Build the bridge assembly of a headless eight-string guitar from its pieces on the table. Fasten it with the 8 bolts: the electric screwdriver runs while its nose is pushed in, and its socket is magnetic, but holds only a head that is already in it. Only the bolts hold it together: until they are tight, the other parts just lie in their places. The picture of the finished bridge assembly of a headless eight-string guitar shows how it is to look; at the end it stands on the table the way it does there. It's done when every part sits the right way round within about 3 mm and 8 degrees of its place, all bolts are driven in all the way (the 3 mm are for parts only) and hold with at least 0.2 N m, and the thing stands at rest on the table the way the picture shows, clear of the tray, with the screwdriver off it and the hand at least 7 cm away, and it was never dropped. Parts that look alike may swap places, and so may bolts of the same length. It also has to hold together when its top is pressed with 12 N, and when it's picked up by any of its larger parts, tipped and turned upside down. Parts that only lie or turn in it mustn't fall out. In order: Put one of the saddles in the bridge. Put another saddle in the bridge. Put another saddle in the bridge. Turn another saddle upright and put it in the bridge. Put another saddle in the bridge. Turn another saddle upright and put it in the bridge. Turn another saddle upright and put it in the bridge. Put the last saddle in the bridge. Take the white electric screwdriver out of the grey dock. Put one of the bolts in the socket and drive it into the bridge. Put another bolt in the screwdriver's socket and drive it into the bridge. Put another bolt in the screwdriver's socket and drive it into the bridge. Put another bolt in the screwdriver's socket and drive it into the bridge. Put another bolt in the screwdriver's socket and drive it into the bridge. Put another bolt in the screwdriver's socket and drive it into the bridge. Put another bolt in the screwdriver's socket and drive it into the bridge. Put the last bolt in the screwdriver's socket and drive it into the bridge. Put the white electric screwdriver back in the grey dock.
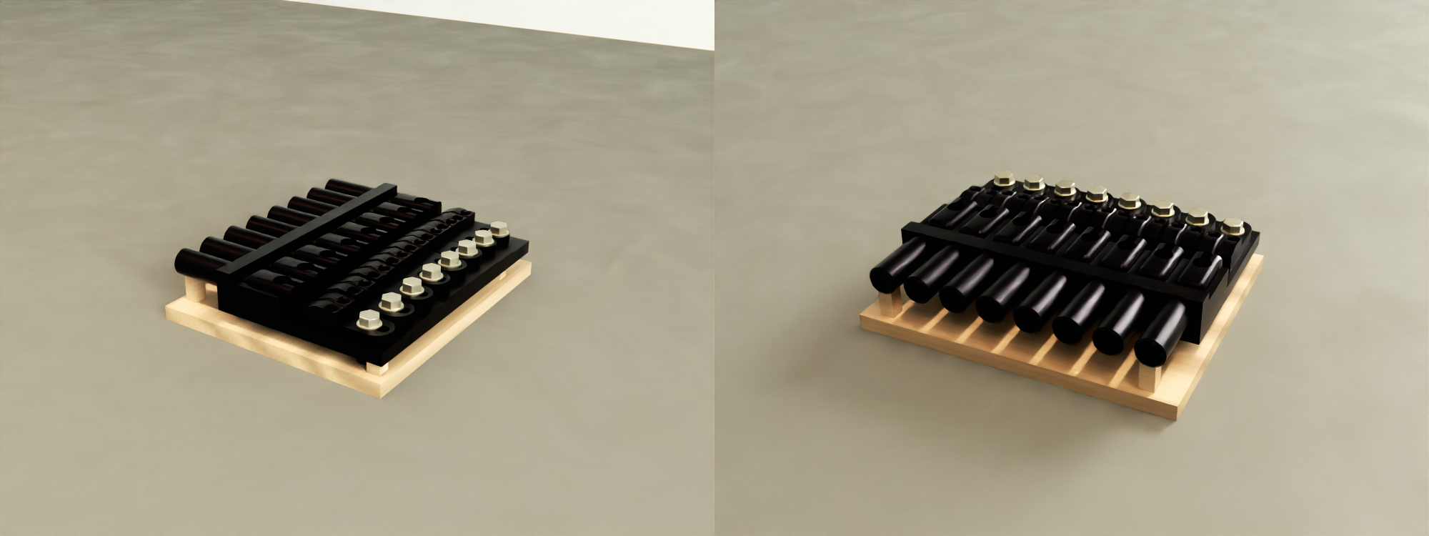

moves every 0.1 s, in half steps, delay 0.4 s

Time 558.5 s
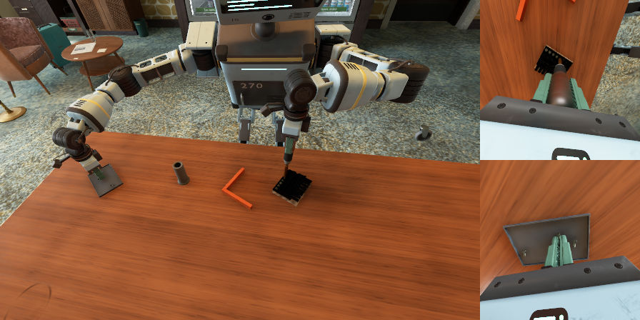C548 R345679392500600500427500569003e376611462 L532634380499600500532500595034e607588396

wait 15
R500494500 L500500500
R502486501 L500502500
R507468499 L500506500
R514448498501498498500 L502508501
R537436493500492496500 L502508501
R563432488501484494500 L502510501
R587440486501474489500 L500512500
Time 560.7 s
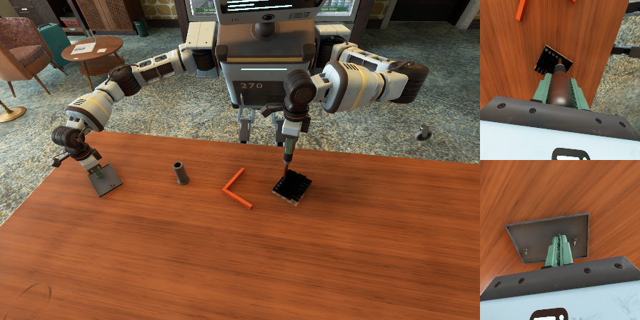C548 R346676392500600500427500569003e376610462 L531634380500600500532500595034e607588396

R597452487501466485500 L500512500
R603462485501460480500e500488496
R605466484497454479500 Le500502500
R608466483495452478500e504498487 L503508499
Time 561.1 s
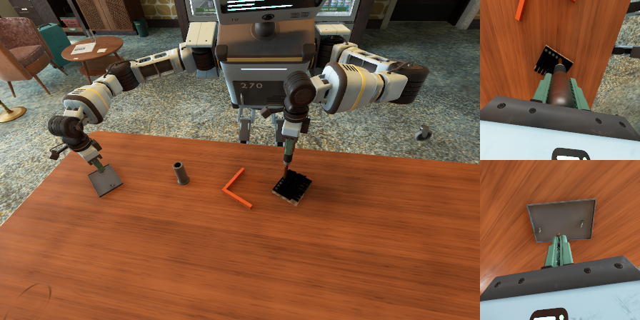C548 R358662390504600500420504560003e375607465 L532635381499600500532500595034e607589396

R608468483493452477500
R608476483493454477500 L501512498
R607468481491454478500
R606470483489454477500 L500510500
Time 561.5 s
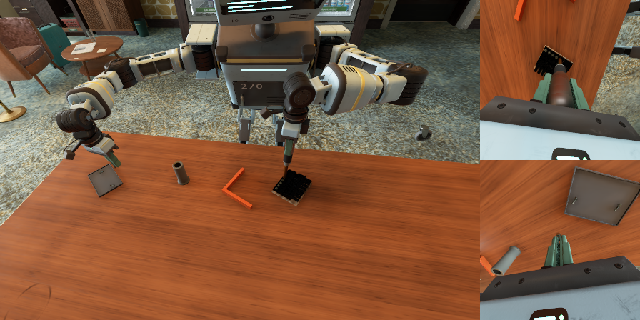C548 R380654387518598502406517531003e375604463 L531635381499600500533500595034e607589396

R609472482487454476500
R609476482485456477500e514502467 L501510498
R609482482485458477500 L503510499
R609488482483458476500
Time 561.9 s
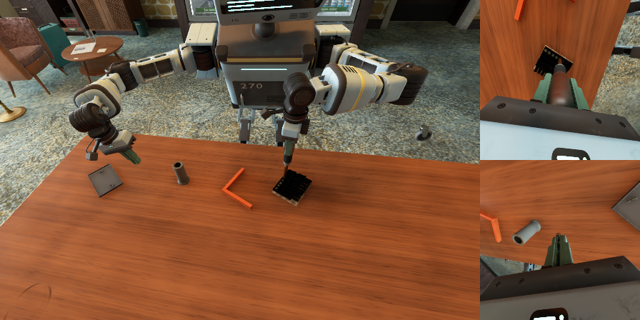C548 R403648384533594504406533496003e377606458 L531636381499600500532500595034e607589396

R612494481481458475500
R610498480478460476500 L501510498
R607506481478460476500e524520460
R604514482476462477500
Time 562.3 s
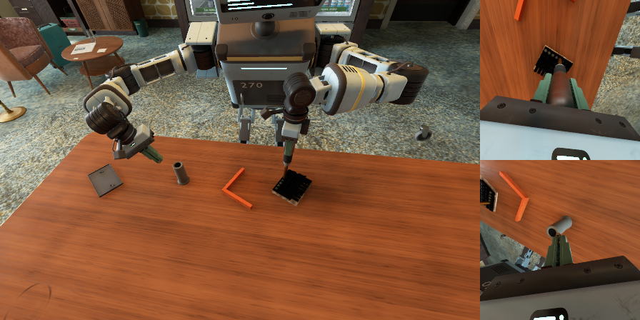C548 R424644381545589507417544467003e379607452 L532636381499600500532500595034e607589396

R605518480474462476500
R605520480472464475500 L500510500
R604524482472466475500
R604526482470466474500 L501510498
